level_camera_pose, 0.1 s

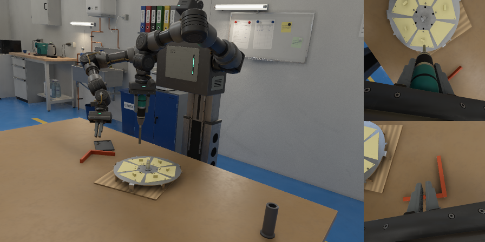R -384 484 1393, 4 77 -64, -100 4 -2, 7. L -157 308 1266, -1 100 0, -94 -1 -33, 36. Base. Camera 1353, 2 26 96, 100 -7 0
R404621598504577436400504498007 L461577566499600500406499467036 B500500500

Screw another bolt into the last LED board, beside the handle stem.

R397623611491591460404503527009 L471578563500600499404500472000
